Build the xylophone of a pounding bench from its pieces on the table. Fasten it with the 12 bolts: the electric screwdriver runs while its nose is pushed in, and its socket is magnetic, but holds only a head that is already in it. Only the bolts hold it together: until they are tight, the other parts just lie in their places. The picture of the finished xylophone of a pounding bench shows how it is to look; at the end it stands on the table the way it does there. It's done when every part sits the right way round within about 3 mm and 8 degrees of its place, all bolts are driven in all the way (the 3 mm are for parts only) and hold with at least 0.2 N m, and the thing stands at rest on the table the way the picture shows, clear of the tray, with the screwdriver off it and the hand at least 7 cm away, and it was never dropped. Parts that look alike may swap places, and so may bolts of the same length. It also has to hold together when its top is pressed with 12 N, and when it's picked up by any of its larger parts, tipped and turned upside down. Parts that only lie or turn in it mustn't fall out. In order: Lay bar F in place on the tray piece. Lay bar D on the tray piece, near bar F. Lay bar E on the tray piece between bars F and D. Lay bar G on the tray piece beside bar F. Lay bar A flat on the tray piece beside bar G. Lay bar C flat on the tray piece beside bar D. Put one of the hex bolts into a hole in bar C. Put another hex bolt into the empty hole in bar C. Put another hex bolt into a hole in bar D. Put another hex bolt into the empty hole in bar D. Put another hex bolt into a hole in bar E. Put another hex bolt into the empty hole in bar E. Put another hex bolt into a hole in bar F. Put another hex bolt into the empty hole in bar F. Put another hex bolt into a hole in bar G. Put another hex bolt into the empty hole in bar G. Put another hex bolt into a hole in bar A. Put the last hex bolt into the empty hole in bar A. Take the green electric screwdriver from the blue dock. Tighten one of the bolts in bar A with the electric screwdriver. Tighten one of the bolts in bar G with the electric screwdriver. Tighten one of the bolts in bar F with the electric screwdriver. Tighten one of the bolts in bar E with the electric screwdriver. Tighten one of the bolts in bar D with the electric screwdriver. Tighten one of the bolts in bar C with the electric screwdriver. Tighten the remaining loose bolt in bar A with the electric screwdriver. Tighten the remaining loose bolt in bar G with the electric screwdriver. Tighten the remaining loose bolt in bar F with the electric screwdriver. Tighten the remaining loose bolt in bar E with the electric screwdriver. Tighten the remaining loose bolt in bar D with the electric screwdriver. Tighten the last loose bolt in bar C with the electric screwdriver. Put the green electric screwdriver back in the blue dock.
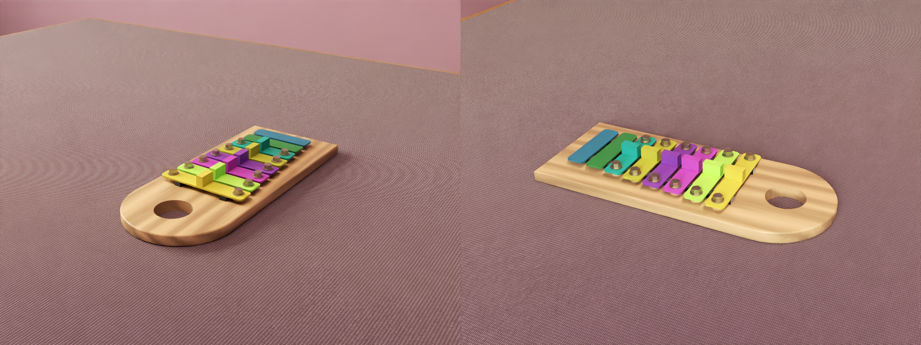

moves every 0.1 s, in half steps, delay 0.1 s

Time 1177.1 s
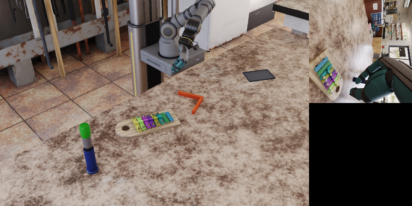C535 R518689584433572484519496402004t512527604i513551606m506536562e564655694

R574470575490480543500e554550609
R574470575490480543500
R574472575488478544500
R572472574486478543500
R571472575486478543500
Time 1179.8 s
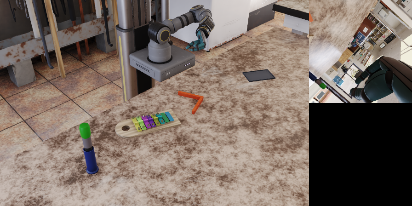C535 R530675599416512447553500415004t512527604i513551606m506536562e551681722

B500437501
B501434501
B501431501
B501429501
B500428501
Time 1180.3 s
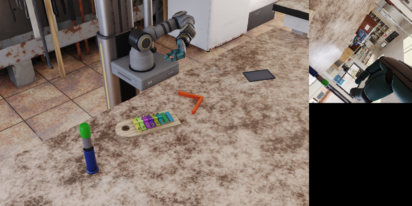C535 R507675577416513447554500416004t512527604i513551606m506536562e531681703

B500427501
B500427501
B501429501
B501431501
B501434501
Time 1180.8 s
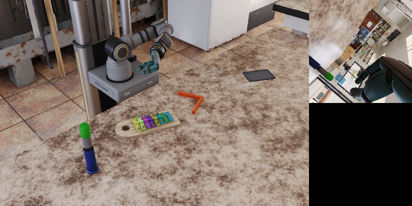C535 R476675549417513446554500416004t512527604i513551606m506536562e496682673

B500437500
B500442500
B500447501
B501452501
B501458501
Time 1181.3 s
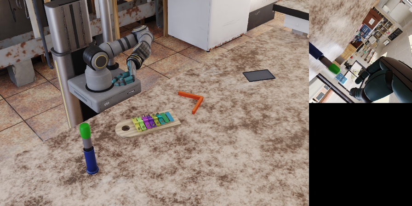C535 R455675531417513446554500416004t512527604i513551606m506536562e477682656

B500466501
B500473500
B500480500
B500487500
hold
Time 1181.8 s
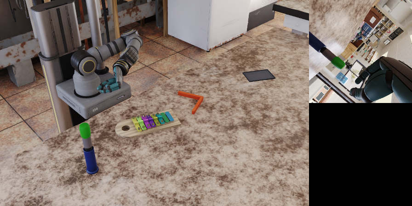C535 R444675520417513446554500416004t512527604i513551606m506536562e464682644

hold
hold
hold
hold
hold
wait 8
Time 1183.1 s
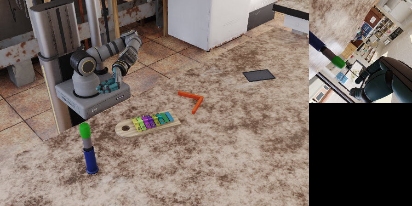C535 R443675520417513446554500416004t512527604i513551606m506536562e463682643

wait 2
R501502494
R505508484498500499500
R513518470497500498500
R524530449495500497500
R533542429491500495500
R543554409490502494500
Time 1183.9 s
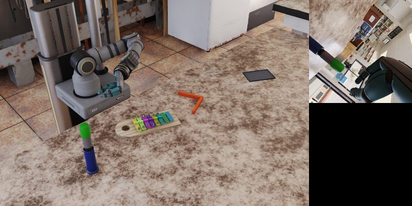C535 R446678515417512446554498416004t512527604i513551606m506536562e466683640

R548562400490502494500
R547564402490500494500
R541558412492500493500
R528544433494498494500
R519530453
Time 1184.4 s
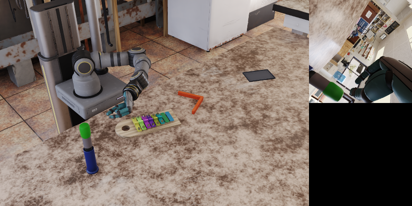C535 R455690496416512447552489416004t512527604i513551606m506536562e472696622

R510516476497498498500
R504508489498500499500
hold
hold
hold
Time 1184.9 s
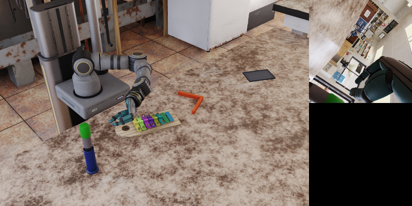C535 R457693492417512446553487416004t512527604i513551606m506536562e473699616

hold
Ri500501500
Rt500497501i499505501m500500503
Rt500486502i500517502m499503516
Rt500473501i502528501m498520535
Rt500468498i503529498m498540537
Rt500475497i505521497m499549525
Rm500531508
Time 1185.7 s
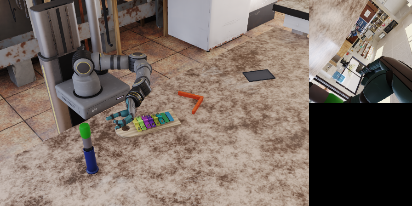C535 R457693492417512446553487416070t512495605i516584606m503572605e473699616

Rm500518500
hold
Ri500501500
hold
hold
hold
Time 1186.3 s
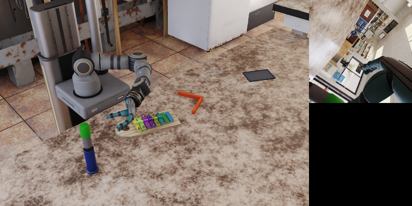C535 R457693492417512446553487416081t512490603i518589604m503590605e473699616

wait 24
R493500496t500507501i500495501m500495500
R484500492
R467500485i500496500m500495500
R449500476t500502500i500500499m500496500
R432500469i500502499
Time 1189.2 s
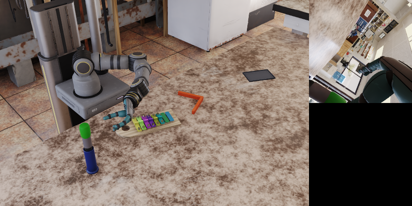C535 R454693491417512446553487416073t513496604i518580607m503584605e473699616

R421498464
R416498461i500503498
R419500461i500503498
R423500461t500503500i500506498m500499500
R432500462t500507501i500504499m500497500
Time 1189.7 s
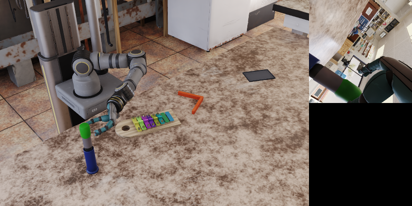C535 R437693483417512446552487416071t513497604i517580607m503582605e472691607

R438498463t500499500i500505498m500499500
R446500465i500502498m500501500
R453500470i500501499
R462500475t500499500i500502499
R472500481i500503498
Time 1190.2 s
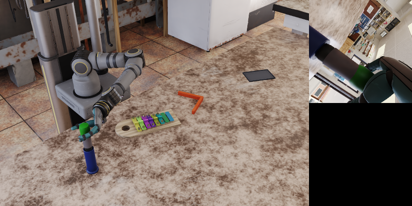C535 R426693476417512446552487416071t512497604i517579607m503582605e471686599

R481500489i500503498
R488500493i501503498
R493500496i501503498
Ri500504498
Ri500504498
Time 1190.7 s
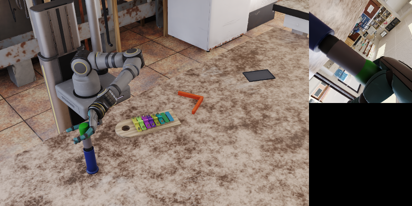C535 R424693475417512446553487416070t512497605i518579607m503582605e470685597

Ri500504498
Ri500503498
Ri500503498
Ri500503498
Ri500504498
Rt500502500i500507498m500497500
Rt500505500i501504498m500495500
Ri501503498m500495500
Rt500504500i500502498m500495500
Rt500504500i500503498m500495500
Rt500504500i500503498m500495500
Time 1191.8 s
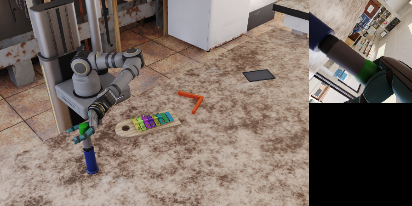C535 R424693475417512446553487416061t513503605i517579607m503575605e470685597

Rt500504500i500508498m500495500
Rt500504500m500495500
Rt500504500m500495500
Rt500504500m500495500
Rt500504500m500495500
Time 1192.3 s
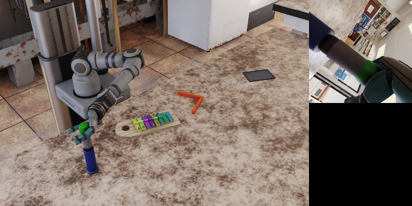C535 R424693475417512446553487416056t513508605i517586605m503568605e470685597

Rt500504500m500495500
Rt500504500m500495500
Rm500495500
Rt500498500m500495500
Rm500495500
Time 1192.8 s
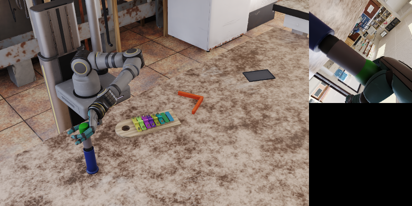C535 R424693475417512446553487416048t513513605i517587605m504559605e470685597

Rm500495500
Rm500495500
Rm500495500
Rm500495500
Rm500495500
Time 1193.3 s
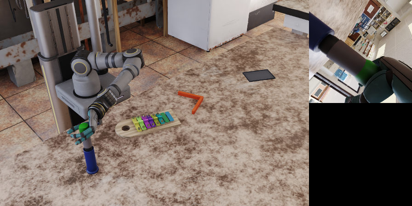C535 R424693475417512446553487416047t513510605i517587605m504552605e470685597

Rm500495500
Rm500495500
Rm500495500
Rm500495500
Rt500508499i500495501m500498499
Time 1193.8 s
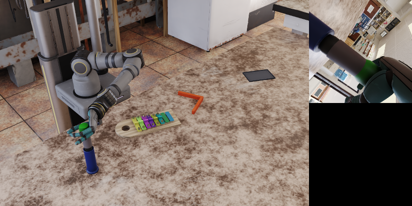C535 R424693475417512446553487416043t513510605i517587605m504544605e470685597

Rt501520497i500487503m500496497
Rt503532491i500478502m501492494
Rt503527490i500480501m501492495
Rt502518493i500486499m500492497
Rt500511497i500488497m500492499
